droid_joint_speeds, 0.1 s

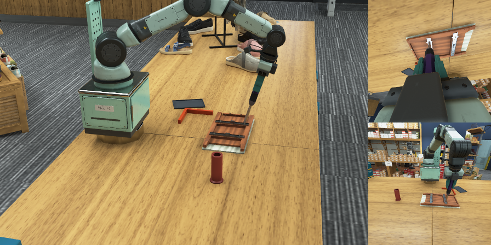R joints -23 59 -16 61 18 77 8, 549 140 200, -27 1 -96, -2 -100 0, 27. Camera 688 -1697 901, -21 88 -43, 97 23 -1

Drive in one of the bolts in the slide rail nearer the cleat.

[-0.02, -0.03, 0.00, 0.07, 0.00, -0.04, 0.00, 0.99]
